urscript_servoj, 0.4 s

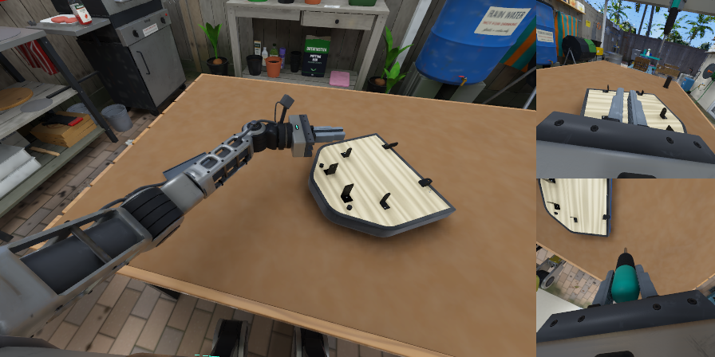R joints 139 54 -123 48 -75 114 -51, 436 -520 420, 1 1 -100, 65 -76 -1, 35. L joints 46 1 -44 53 -58 50 -90, 547 -142 160, 12 -99 1, -99 -12 0, 9. Torso joints 378. Base. Head 4 50. Camera 117 4 486, 64 5 -77, 7 -100 0
servoj([2.4232, 0.9431, -2.1405, 0.8436, -1.3090, 1.9906, -0.8868]) # right
rq_move(174) # right
servoj([0.8101, 0.0194, -0.7686, 0.9326, -1.0181, 0.8758, -1.5771]) # left
rq_move(234) # left
set_torso([0.378])
set_base([0.000, 0.000, 0.0000])
set_head([0.0683, 0.8734])

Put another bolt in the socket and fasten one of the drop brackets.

servoj([2.3507, 0.8461, -2.1123, 0.7693, -1.2754, 1.9722, -0.9145]) # right
rq_move(197) # right
servoj([0.7718, 0.1025, -0.7537, 1.0303, -1.0218, 0.8418, -1.5419]) # left
rq_move(233) # left
set_base([-0.001, 0.000, 0.0041])
set_head([0.0669, 0.8733])
